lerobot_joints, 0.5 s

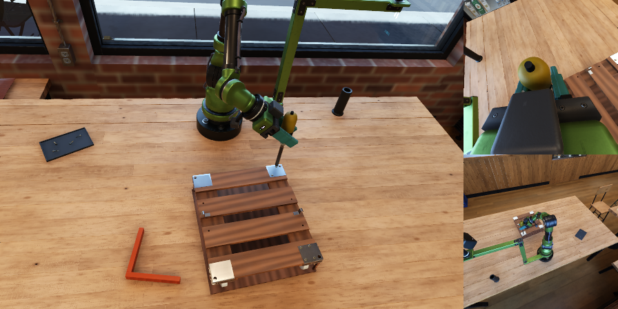R joints 25 -7 21 138 46 76 -145, 275 160 213, 15 80 -58, 98 -20 -2, 40. Camera 837 -120 778, -66 14 -74, 12 99 8
{"j1.pos": 25.3, "j2.pos": -6.7, "j3.pos": 21.0, "j4.pos": 138.4, "j5.pos": 46.1, "j6.pos": 75.7, "j7.pos": -144.6, "grip.pos": 43}

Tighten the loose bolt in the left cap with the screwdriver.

{"j1.pos": 26.4, "j2.pos": -4.3, "j3.pos": 19.8, "j4.pos": 133.7, "j5.pos": 44.3, "j6.pos": 75.9, "j7.pos": -141.6, "grip.pos": 25}
